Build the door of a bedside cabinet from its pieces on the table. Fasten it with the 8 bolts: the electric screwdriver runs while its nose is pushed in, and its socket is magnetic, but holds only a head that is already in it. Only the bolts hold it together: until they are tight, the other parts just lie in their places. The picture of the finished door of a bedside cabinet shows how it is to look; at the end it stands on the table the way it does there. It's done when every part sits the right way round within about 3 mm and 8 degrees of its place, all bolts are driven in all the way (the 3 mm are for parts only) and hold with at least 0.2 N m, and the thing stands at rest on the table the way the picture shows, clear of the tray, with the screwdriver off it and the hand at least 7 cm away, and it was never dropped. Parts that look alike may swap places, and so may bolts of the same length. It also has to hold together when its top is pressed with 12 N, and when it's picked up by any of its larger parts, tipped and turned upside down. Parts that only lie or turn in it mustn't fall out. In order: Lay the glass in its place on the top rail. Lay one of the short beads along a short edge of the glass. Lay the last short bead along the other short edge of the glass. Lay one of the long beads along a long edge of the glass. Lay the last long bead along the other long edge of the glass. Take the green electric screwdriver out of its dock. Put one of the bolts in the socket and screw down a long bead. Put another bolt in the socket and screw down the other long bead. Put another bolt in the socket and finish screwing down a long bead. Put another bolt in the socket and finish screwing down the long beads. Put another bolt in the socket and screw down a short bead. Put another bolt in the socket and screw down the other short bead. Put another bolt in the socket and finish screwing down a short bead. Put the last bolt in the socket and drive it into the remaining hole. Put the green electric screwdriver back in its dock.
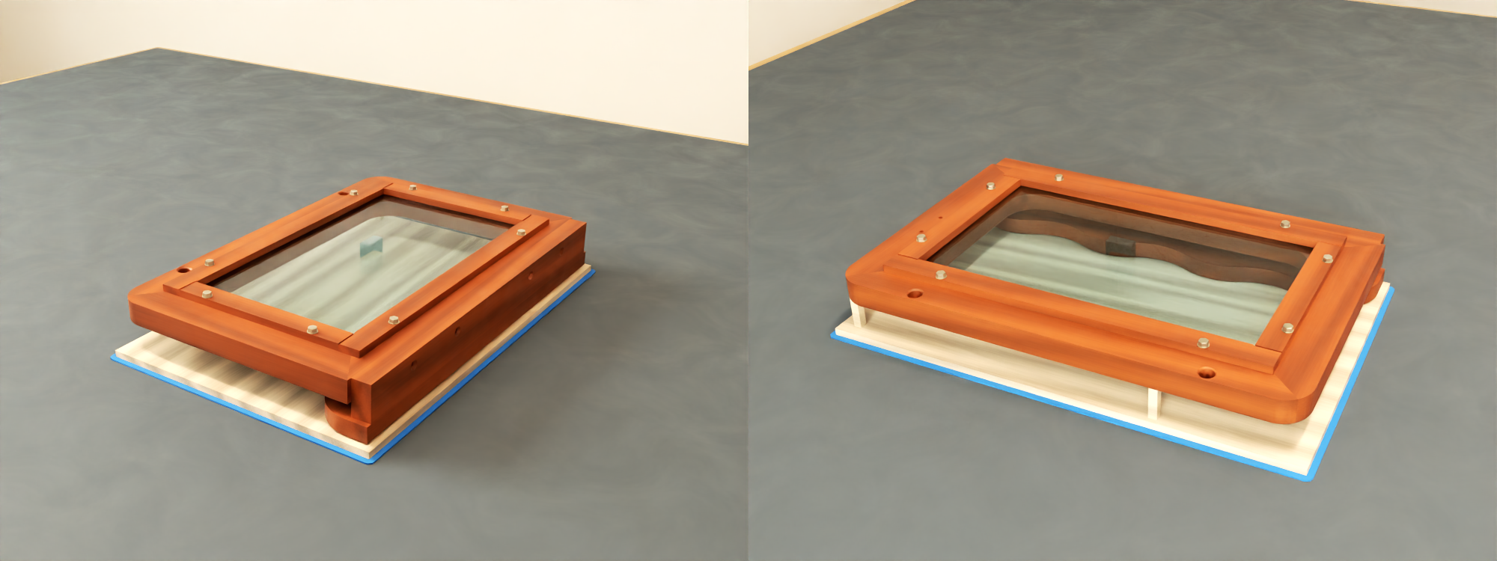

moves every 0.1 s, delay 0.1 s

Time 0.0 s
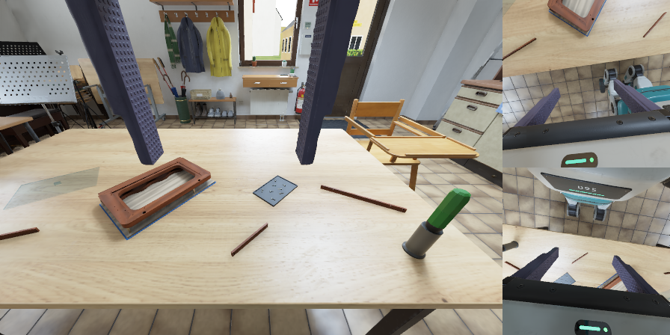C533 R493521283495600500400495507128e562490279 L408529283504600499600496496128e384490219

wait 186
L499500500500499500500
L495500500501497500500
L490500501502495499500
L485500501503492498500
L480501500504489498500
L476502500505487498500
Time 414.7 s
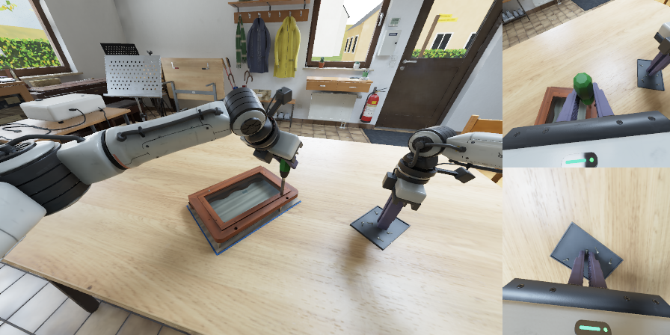C533 R598608333498600496442495418010e622527267 L528571362548571551573500431029e430538299

R500500500 L500500500500500500500
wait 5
R500500500500500500497
hold
hold
R500500500500500500505
hold
hold
R500500500500500500505
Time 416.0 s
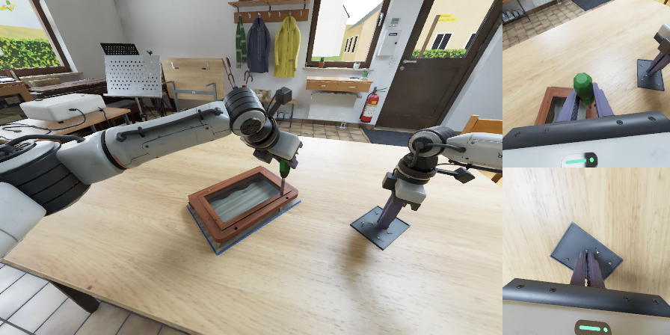C533 R598608332498600495442495418005e622527267 L528571361548571551573500431029e430538299

hold
hold
hold
R500500500500500500505
hold
hold
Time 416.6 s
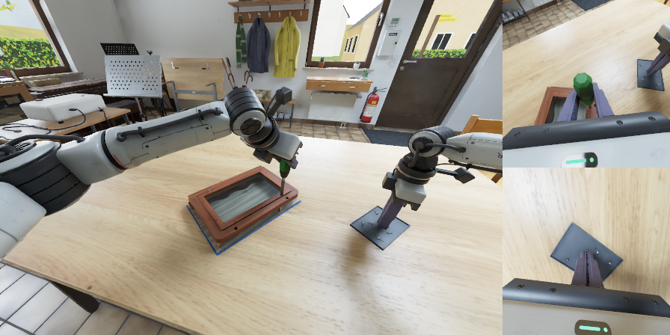C533 R598608332498600496442495418002e622527267 L528571361548571551573500431029e430538299

hold
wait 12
R500498500 L500499500
R500491500 L500496500
R499483500501499501500 L500492500
R497476500502494502500 L500487500
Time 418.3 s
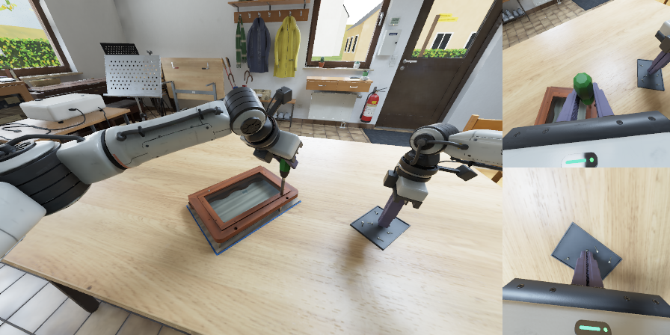C533 R598604332497600496443495418002e623526266 L528570361548571551573500431029e430538299

R493475499503487504500 L500483499
R486479500506475509500 L500477499
R480482499509464512500 L502470497
R477483499513458513500 L507469490
R475485499516456514500 L513470481
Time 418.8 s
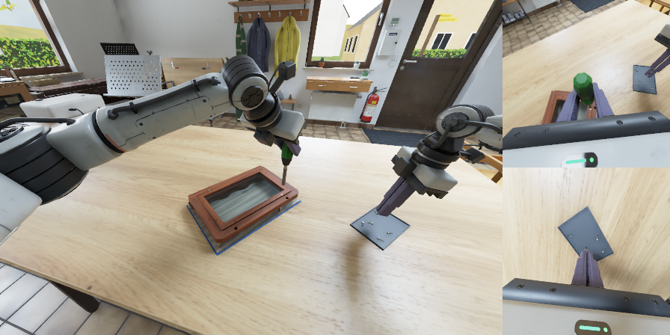C533 R592593333480598505494504400002e628528259 L529556359548571551573500431029e432531299

R476487498519457513500 L518471474
R476488498523458512500e511511481 L521472470e515478496
R476488499526459510500 L521476469
R476489499528461509500 L518483472
R476491499531462508500 L511494482
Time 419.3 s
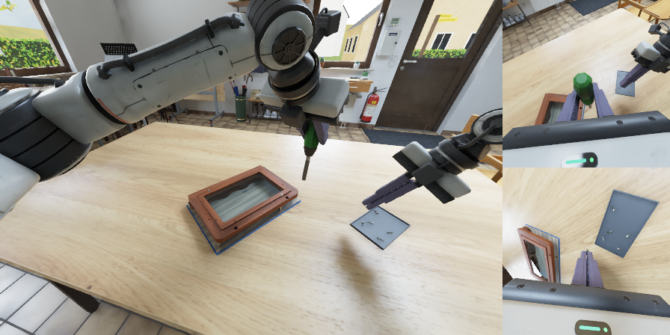C533 R580588335451585519560549437002e633534249 L539543344548571552573500432029e441521297

R477491499534464508500 L505503492
R477492498536467507500
R478493497538469506500
R478493497540472504500 L500499499
R479494498540476504500
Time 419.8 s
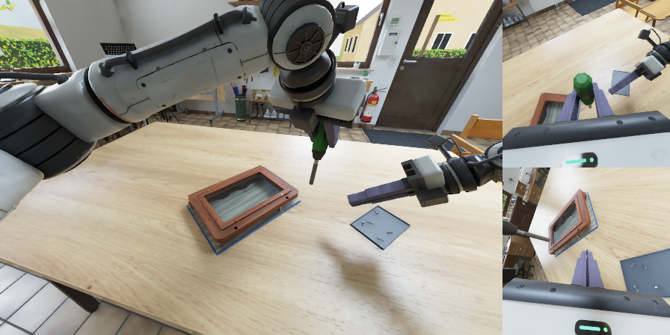C533 R567584337426560532567570525002e636542242 L541544342548571551573500431029e441521297

R480496498540479503500
R481498498540482503500e501506497
R482499498540485502500
R482500498539488502500
R478501500534490502500
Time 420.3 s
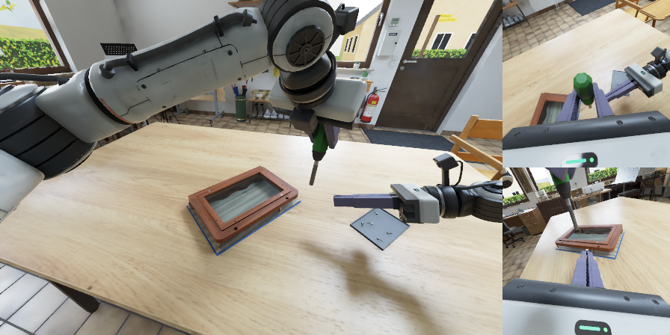C533 R556581337413528540547528584002e637547240 L541544342548571551573500431029e441521297

R472501504526493501500
R471501507516496500500
R475500507507498500500
R483500505
R492500502
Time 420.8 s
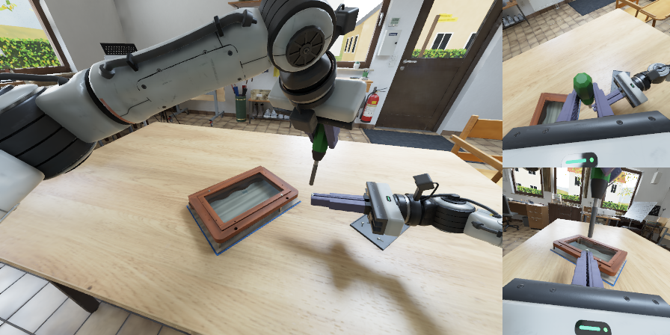C533 R542581340409516539540505591002e634552248 L541544342548571551573500431029e441521297

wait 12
R500500500
hold
hold
R500500500 L500501500
L499506499
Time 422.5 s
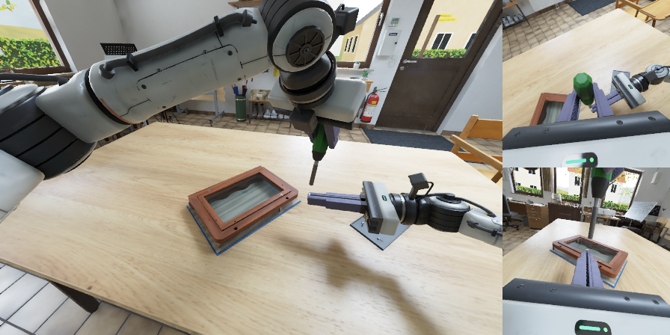C533 R542581340409516539540505591002e634552249 L541544342548571551573500431029e441521297

L498511498
L499511498
L500509499
L500507500
L500505500
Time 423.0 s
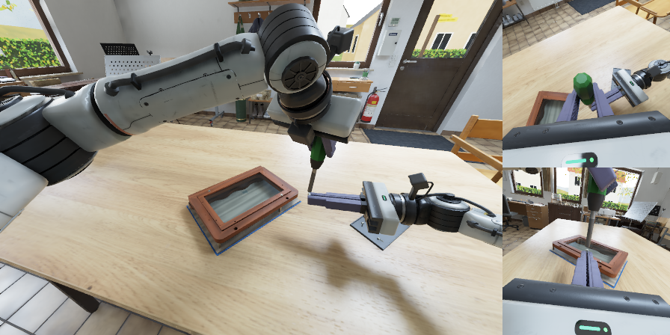C533 R542581340409516539540505591002e634552249 L540550341548571551573500431029e440524298

L500503500
L499503500
L499505500
R500499500 L499506500
L500508499
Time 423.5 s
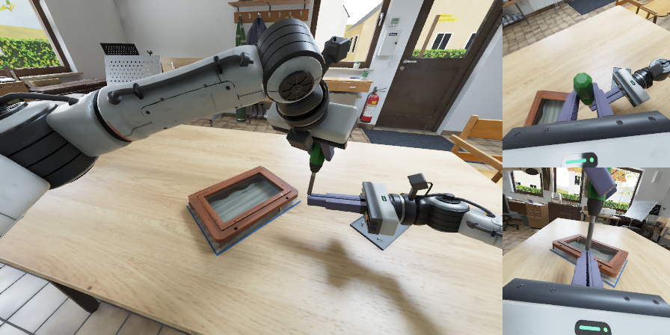C533 R542581340410517539540505591003e634552249 L540552341549571551573500431029e439526298

L500509499
hold
hold
L500500499
L501498499
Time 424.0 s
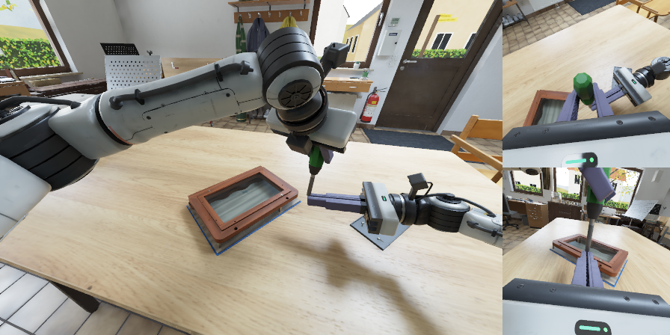C533 R542581340410517539540505591003e634552249 L540553341548570552573500432029e439526298

L501499499
hold
L500502499
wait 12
R500499500500500501514
R500499500500500501509 L500500499
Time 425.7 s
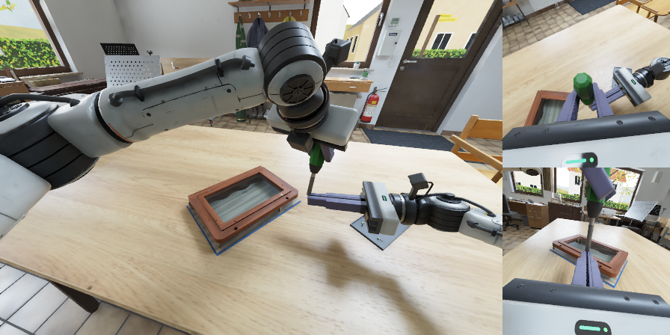C533 R542581340409517539540505591002e634552249 L540552341548571552573500431029e439526298

hold
L500499501
hold
hold
hold
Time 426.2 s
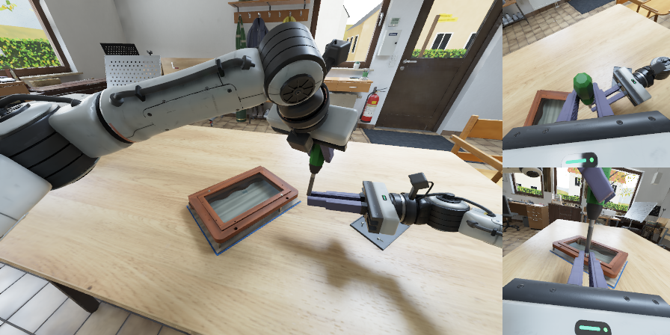C533 R542581340409516539540505591011e634552249 L540553341548571551573500431029e440526298

L500498499
hold
L500496499
L500493500
L500490500
L500487499
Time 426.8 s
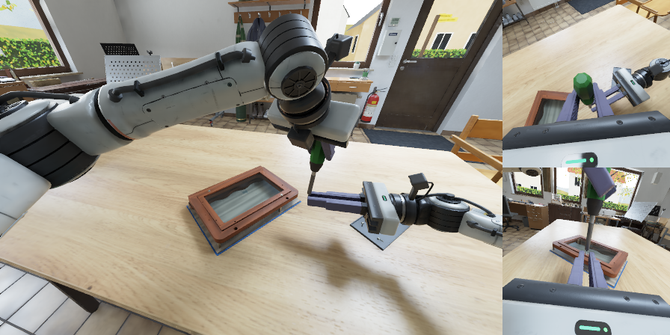C533 R542581340409516539540505591011e634552249 L541550341548571551573500431029e440525298

L500486500e501490497
L500488500
L500491500
L500494500
hold
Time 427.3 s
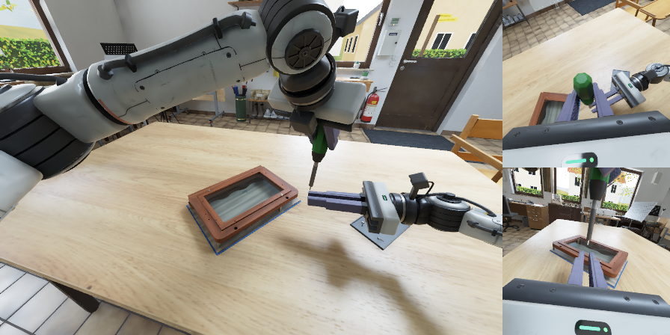C533 R542580340409516539540505591011e634552249 L541544341548571551573500431029e441521297

hold
hold
hold
hold
hold
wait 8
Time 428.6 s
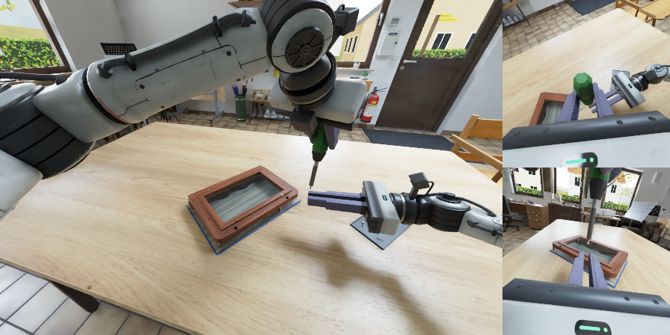C533 R542580340409516539540505591011e634552249 L541544341548571551573500431029e441521297

hold
hold
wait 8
R503499499 L498498502
R510498497 L494498508
R520497494497501498503 L487498518
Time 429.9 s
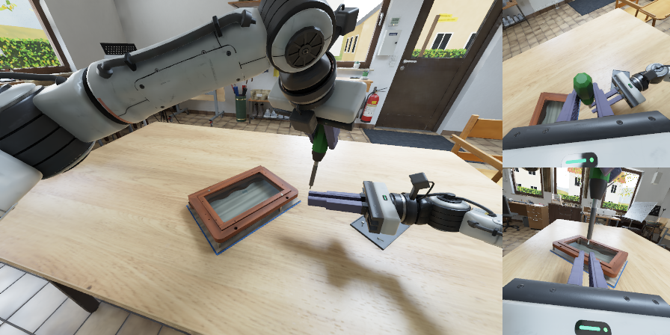C533 R543580339409516539540505591011e634552247 L540544342548571551573500431029e440521297

R530497491490502496500 L480499529
R531497492481504494500 L476500534
R524501498474508491500 L476502533
R517504501470510489503e500484501 L478503531
R516506501468512488496 L478505531
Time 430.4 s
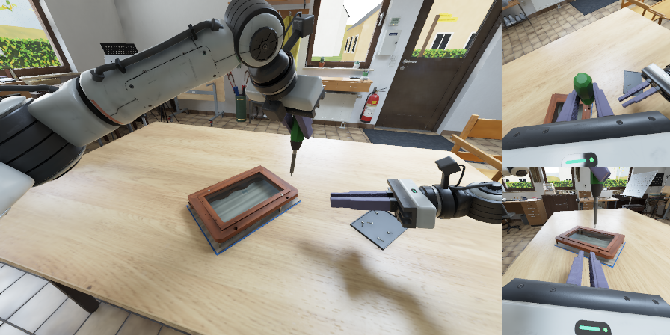C533 R557581337416539538550528582014e637544241 L529545358548571551573500431029e433525298

R519509501467515486500 L477507533
R521512502466520485500 L475510535
R523512502466524483507e492482521 L473511537
R525515501467528481500 L472513537
R526516501470531480500 L473516537
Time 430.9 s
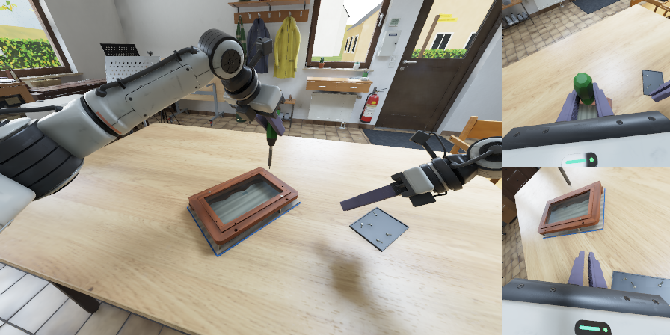C533 R569589337445580525583548530010e633538251 L515553378548571551573500431029e430533299

R526518500474533479500e483478528 L476519535
R526518500477534477500 L481520528
R525517500481534477500 L488518518
R521518499486530479500 L495515508e499504500
R515518499491522484500e483492521 L499512502
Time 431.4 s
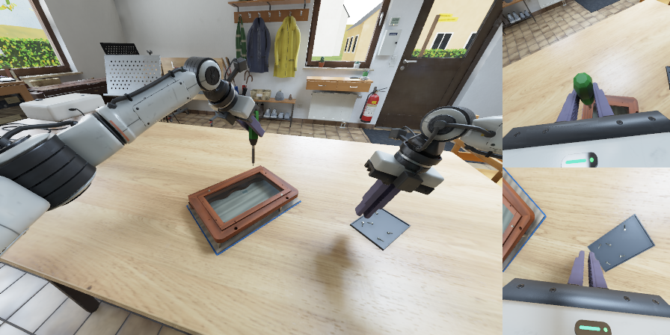C533 R584596335493600504590508458010e623526266 L505561393548571551573500431029e432536299

R508517499496512492500 L499504500e498502500
R503513499499504497500e496500505
R501508499
hold
hold
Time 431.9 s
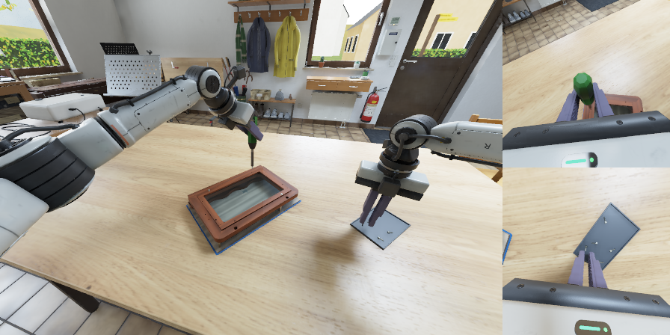C533 R587602334504600498582495444010e620525270 L504564393548571551573500432029e431537299

hold
hold
hold
hold
hold
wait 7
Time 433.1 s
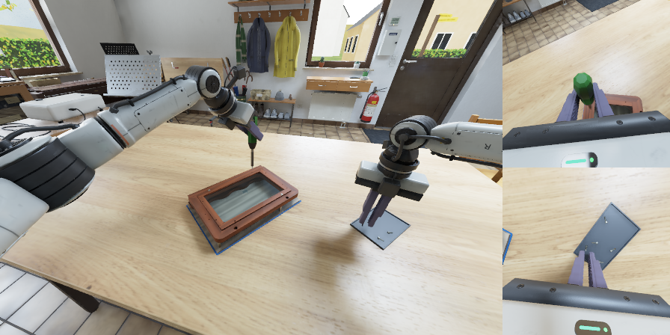C533 R587602334504600498583495444010e620525270 L505564393548571551573500431029e431537299

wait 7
L500502499
L499504498
L498505498
L499504499
L500503500
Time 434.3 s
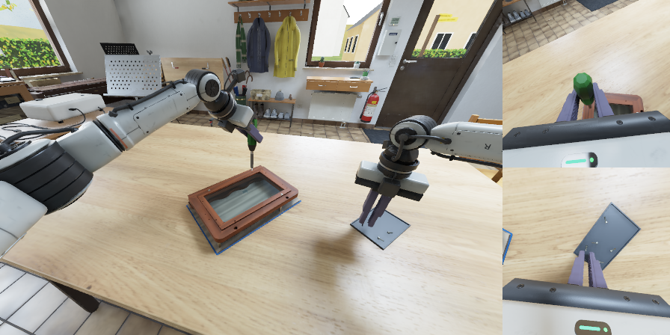C533 R587602334504600498583495444010e620525270 L504566393548571551573500431029e430538299

L500503500
hold
L499501499
hold
L500500500
